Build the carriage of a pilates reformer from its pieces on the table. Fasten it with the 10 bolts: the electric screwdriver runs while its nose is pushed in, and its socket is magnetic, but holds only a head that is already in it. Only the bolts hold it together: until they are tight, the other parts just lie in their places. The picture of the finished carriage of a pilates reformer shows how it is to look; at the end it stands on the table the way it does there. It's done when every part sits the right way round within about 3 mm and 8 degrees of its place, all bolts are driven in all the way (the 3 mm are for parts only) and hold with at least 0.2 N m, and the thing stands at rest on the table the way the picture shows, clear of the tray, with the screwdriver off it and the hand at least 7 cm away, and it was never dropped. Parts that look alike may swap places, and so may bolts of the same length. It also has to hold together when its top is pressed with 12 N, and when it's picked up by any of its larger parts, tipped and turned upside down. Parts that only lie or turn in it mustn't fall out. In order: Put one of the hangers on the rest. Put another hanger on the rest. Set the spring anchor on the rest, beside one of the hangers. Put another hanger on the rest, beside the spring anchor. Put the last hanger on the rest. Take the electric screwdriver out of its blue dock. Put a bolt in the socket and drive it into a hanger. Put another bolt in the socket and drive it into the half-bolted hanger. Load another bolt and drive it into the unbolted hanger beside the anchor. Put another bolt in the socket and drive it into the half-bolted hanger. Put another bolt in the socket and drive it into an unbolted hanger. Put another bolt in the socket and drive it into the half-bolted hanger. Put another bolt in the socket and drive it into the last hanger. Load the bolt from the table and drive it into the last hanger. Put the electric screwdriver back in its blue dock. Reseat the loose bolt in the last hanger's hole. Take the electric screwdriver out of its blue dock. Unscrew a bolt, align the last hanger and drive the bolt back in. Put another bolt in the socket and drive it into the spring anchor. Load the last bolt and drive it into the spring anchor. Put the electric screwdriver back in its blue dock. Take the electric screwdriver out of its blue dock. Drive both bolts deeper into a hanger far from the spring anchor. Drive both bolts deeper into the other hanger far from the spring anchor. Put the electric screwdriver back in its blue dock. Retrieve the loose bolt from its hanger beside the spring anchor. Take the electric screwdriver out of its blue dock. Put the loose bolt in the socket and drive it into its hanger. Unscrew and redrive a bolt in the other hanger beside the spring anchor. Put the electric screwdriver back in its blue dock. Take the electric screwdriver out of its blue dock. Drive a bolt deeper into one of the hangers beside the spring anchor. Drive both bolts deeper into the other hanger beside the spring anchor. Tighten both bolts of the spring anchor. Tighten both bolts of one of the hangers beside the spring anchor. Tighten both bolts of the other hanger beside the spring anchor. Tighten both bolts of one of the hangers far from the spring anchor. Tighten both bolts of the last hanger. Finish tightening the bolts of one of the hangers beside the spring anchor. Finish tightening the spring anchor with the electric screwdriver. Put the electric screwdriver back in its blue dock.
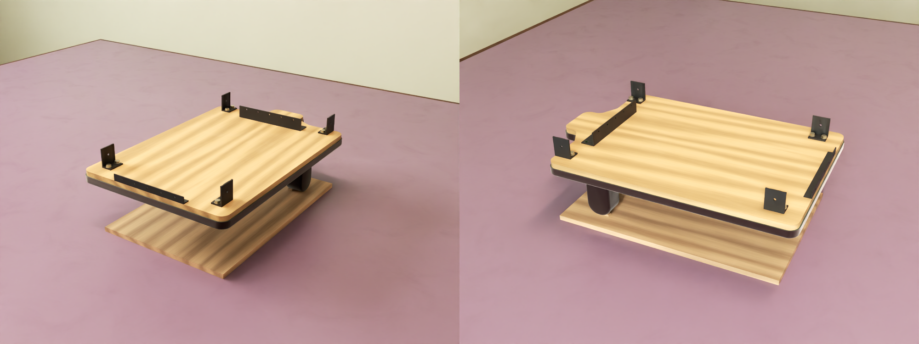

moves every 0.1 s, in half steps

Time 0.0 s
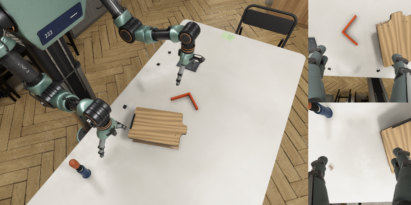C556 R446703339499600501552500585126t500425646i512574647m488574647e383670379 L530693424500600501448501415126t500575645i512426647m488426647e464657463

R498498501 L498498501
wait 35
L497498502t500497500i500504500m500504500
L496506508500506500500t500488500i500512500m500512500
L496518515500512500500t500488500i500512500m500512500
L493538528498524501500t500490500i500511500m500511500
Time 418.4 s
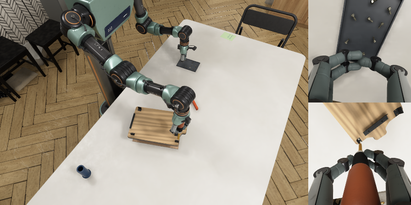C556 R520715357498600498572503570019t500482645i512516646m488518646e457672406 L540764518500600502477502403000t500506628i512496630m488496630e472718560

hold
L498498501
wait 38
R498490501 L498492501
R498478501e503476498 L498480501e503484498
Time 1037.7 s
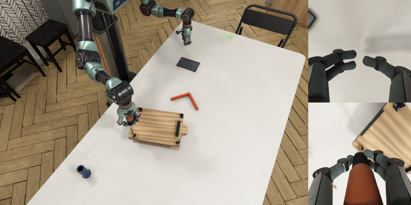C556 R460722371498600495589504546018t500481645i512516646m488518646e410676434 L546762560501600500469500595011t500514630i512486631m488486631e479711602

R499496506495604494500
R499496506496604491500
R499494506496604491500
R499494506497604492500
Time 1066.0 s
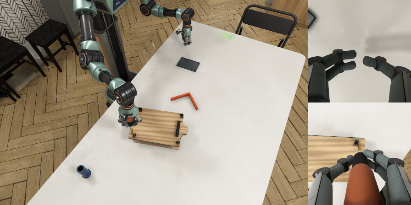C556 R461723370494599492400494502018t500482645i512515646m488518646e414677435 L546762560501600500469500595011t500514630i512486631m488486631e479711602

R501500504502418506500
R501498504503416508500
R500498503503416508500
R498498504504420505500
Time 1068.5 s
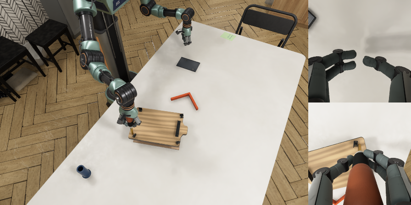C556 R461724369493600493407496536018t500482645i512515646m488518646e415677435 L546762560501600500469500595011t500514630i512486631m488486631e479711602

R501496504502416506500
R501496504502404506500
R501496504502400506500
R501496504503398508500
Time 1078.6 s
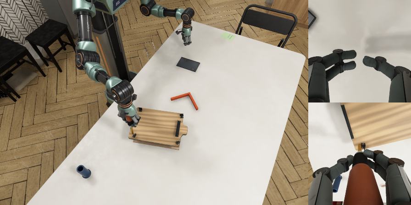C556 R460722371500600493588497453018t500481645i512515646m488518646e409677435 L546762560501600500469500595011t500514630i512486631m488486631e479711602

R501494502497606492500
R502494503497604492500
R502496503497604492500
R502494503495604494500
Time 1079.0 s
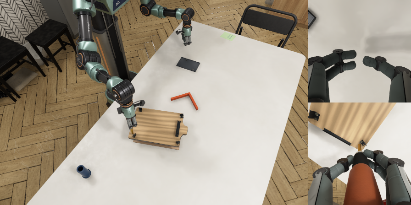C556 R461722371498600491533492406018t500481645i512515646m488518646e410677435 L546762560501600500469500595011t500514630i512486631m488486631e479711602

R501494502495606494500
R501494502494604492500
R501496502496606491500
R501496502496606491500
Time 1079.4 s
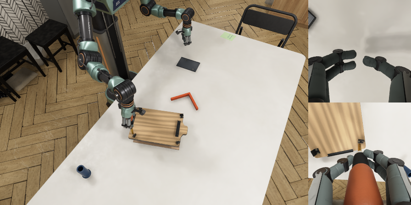C556 R461722370497599490460490409018t500481645i512515646m488518646e412677435 L546762560501600500469500595011t500514630i512486631m488486631e479711602

R500494503497606492500
R498494501495604494500
R498494501495604494500
R498494501497604492500
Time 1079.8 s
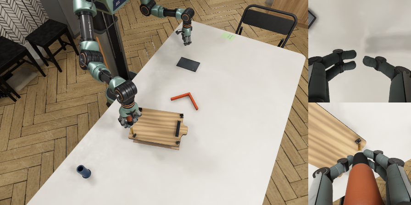C556 R461722370494599491409491461018t500481645i512515646m488518646e413677435 L546762560501600500469500595011t500514630i512486631m488486631e479711602

R498494501497604492500
R498494501495606494500
R497496502495608494500
R497496502495584494500
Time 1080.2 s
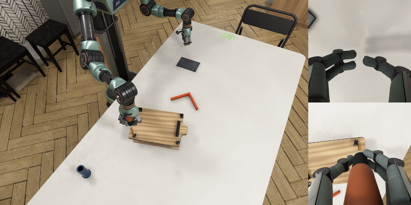C556 R461722370493599493406496533018t500481645i512515646m488518646e415676435 L546762560501600500469500595011t500514630i512486631m488486631e479711602

R498496504498544497500
hold
hold
R500494503
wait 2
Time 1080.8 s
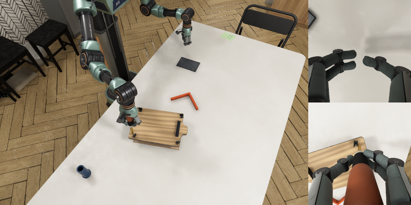C556 R461722370493599493410496543018t500481645i512515646m488518646e415676435 L546762560501600500469500595011t500514630i512486631m488486631e479711602

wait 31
R500498503
R498500501
R497502502
R497502502499500498500
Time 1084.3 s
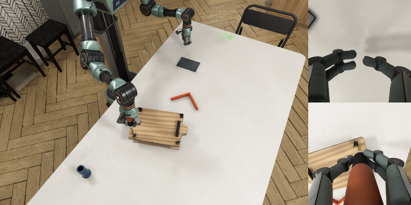C556 R461723369493599493410496543018t500481645i512515646m488518646e415676435 L546762560501600500469500595011t500514630i512486631m488486631e479711602

R498500504
R498498504
hold
hold
hold
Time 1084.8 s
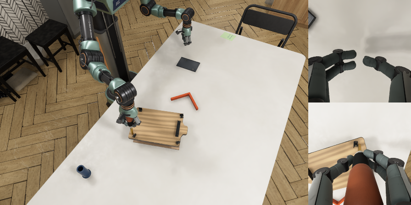C556 R461723369493599492410497543018t500481645i512515646m488518646e414677435 L546762560501600500469500595011t500514630i512486631m488486631e479711602

hold
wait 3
R500498503501486502500
R500498503502454503500
R501498504504428505500
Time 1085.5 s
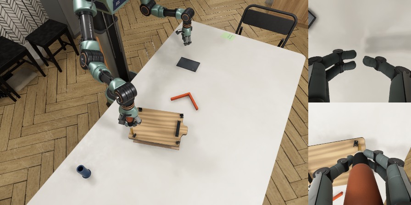C556 R461723369493599492403495524018t500482645i512515646m488518646e415677435 L546762560501600500469500595011t500514630i512486631m488486631e479711602

R501498504502418506500
R502498503502416506500
R501498504502416506500
R500498503504418505500
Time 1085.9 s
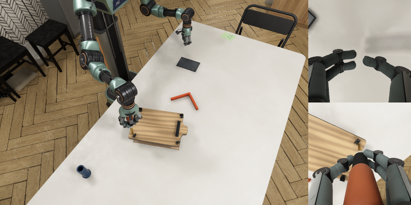C556 R461723370494599491407491465018t500482645i512515646m488518646e414677435 L546762561501600500469500595011t500514630i512486631m488486631e479711602

R500498503504418505500
R500498503502432503500
R501498504500462503500
R500496503498488501500
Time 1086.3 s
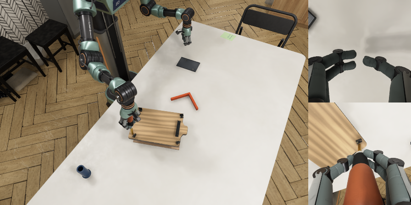C556 R461724370495599490427490433018t500481645i512515646m488518646e413678436 L546762560501600500469500595011t500514630i512486631m488486631e479711602

Rt500531483
hold
R500494503
R498494504501472502500
R498494504502432503500
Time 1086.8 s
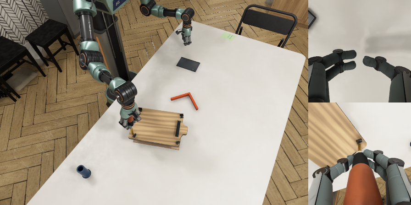C556 R461724370495599490431490428018t500481645i512515646m488518646e413678436 L546762560501600500469500595011t500514630i512486631m488486631e479711602

R498494507502408506500
R498494507502400506500
R496496505503400508500
R498496504503398508500
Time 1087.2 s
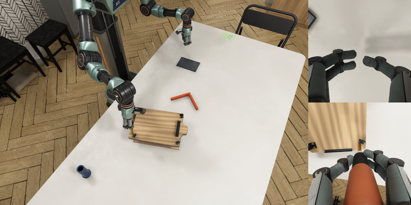C556 R461724371497599490492490401018t500481645i512515646m488518646e411678436 L546762560501600500469500595011t500514630i512486631m488486631e479711602

R498494504503400508500
R496494505505400506500
R498494504504426505500
R498494504501464502500
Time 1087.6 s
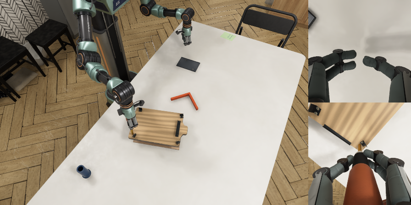C556 R461724371499600492554494416018t500481645i512515646m488518646e410678435 L546762560501600500469500595011t500514630i512486631m488486631e479711602

hold
hold
hold
R501496504500496500500
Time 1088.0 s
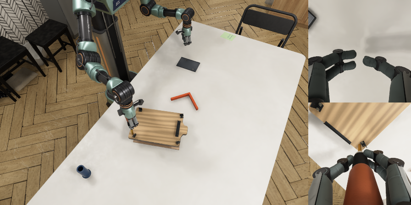C556 R461724371499600492557494418018t500481645i512515646m488518646e410678435 L546762560501600500469500595011t500514630i512486631m488486631e479711602

R499496506500464503500
R498496504502428506500
R497496502503406508500
R497496502505400506500
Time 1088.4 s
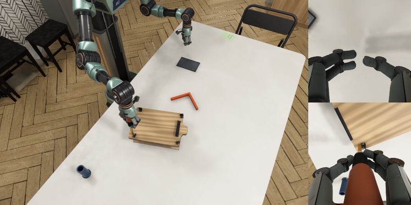C556 R460724371499600493589498455018t500481645i512515646m488518646e410677435 L546762560501600500469500595011t500514630i512486631m488486631e479711602

R497496502505396506500
R496496501503396508500
R496496501503398508500
R497496502503404508500
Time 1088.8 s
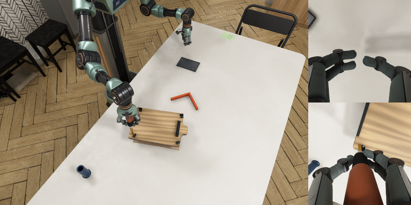C556 R460724371498600495597503526018t500482645i512515646m488518646e410677435 L546762560501600500469500595011t500514630i512486631m488486631e479711602

R498496501502436503500
R498496501501472502500
hold
hold
hold
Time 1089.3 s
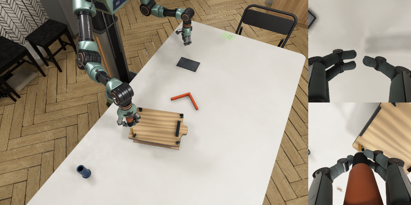C556 R460724371498600496589504545018t500482645i512515646m488518646e411677435 L546762560501600500469500595011t500514630i512486631m488486631e479711602

R500496503500490500500
R500496503500458503500
R498496501502430506500
R498496501502416506500
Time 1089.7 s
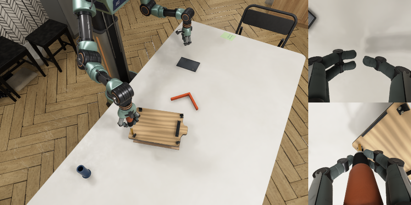C556 R460724370497600496575505566018t500482645i512515646m488518646e412677435 L546762560501600500469500595011t500514630i512486631m488486631e479711602

R500496500502412506500
R500496500502414506500
R500496500503412508500
R500496500502412506500
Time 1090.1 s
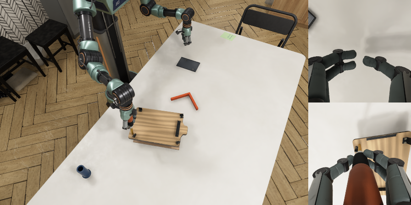C556 R460724370495600496522505597018t500482645i512515646m488518646e413676435 L546762560501600500469500595011t500514630i512486631m488486631e479711602

R501494502502424506500
R500494503502452503500
R500496503500482500500
hold
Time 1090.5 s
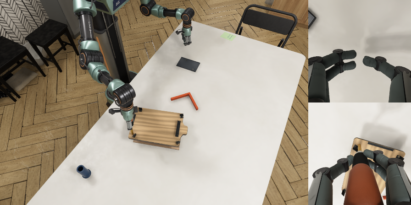C556 R460724370494600496487503599018t500482645i512515646m488518646e414676435 L546762560501600500469500595011t500514630i512486631m488486631e479711602

hold
hold
hold
hold
R500494503500504500500
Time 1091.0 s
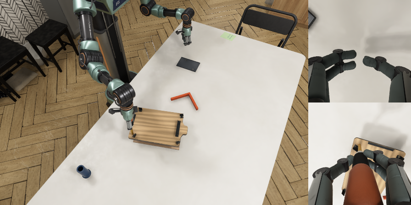C556 R460724370495600495487504599018t500482645i512515646m488518646e414676435 L546762560501600500469500595011t500514630i512486631m488486631e479711602

R498494501499512498500
R500492503
R498492504500500500500
hold
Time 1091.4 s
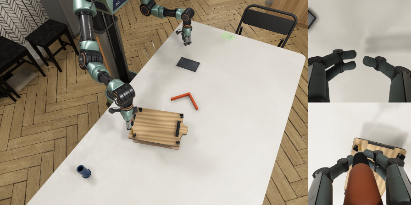C556 R460723370495600496491504600018t500481645i512515646m488518646e414676435 L546762560501600500469500595011t500514630i512486631m488486631e479711602

R500490503499506498500
hold
R498490504498500501500
R498490504498494501500
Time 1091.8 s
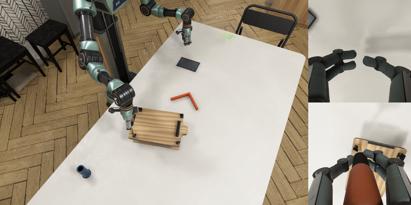C556 R460723370495600496493504600018t500481645i512515646m488518646e413676435 L546762560501600500469500595011t500514630i512486631m488486631e479711602

R500490503500500500500
hold
hold
R499496506500498500500
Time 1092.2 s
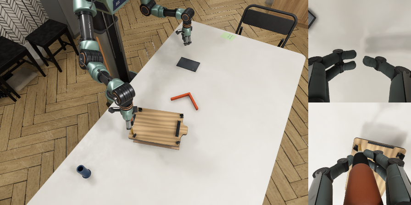C556 R460722369495600496493504600018t500481645i512515646m488518646e414676434 L546762560501600500469500595011t500514630i512486631m488486631e479711602

hold
R498494504
hold
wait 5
R501492504
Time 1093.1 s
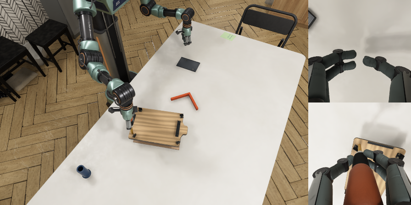C556 R460722370495600496492504600018t500481645i512515646m488518646e414676434 L546762560501600500469500595011t500514630i512486631m488486631e479711602

hold
R500490503
R498492504
hold
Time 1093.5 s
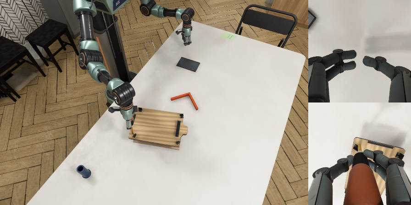C556 R460722370495600496492504600018t500481645i512515646m488518646e414676434 L546762560501600500469500595011t500514630i512486631m488486631e479711602

hold
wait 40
R500492503
R497484502
R490474500500510500500
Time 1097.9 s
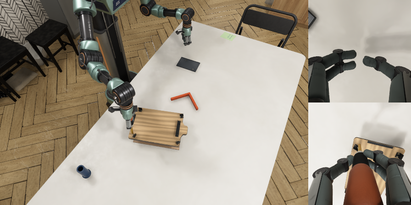C556 R460721370495600496492504600018t500481645i512515646m488518646e413675434 L546762560501600500469500595011t500514630i512486631m488486631e479711602

R480466497499524498500
R464464492500544497500
R445466486500568497500
R430472482501588494500
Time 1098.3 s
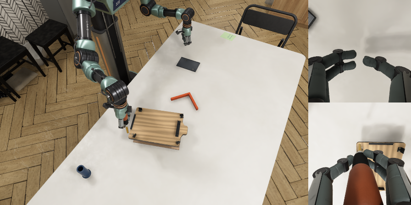C556 R453715367495600497522504598018t500481645i512515646m488518646e408672432 L546762560501600500469500595011t500514630i512486631m488486631e479711602

R423482483501602494500
R420490482502608496500
R423492483502610496500
R425490483501608494500i500478490
